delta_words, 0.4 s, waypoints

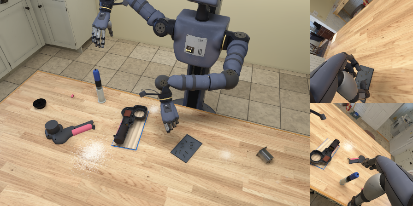R -247 641 1118, 1 100 1, -31 1 -95, 96, tips 15 -12 123, 21 106 124, 4 106 125, -13 107 122, -28 104 102. L 66 894 739, 14 99 1, -14 1 99, 16, tips 17 -25 106, 17 -68 107, 6 -44 74, -10 -40 66, -22 -39 60. Base. Camera 1016, 0 70 71, 100 0 0

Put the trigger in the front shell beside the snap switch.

R left 20 down 1 away 49 cw 5t500500500i500500500m500500500r500500500 L left 52 up 1 away 23 cw 5 open 1t500500500i500500500m500500500r500500500l500500500 B500500513
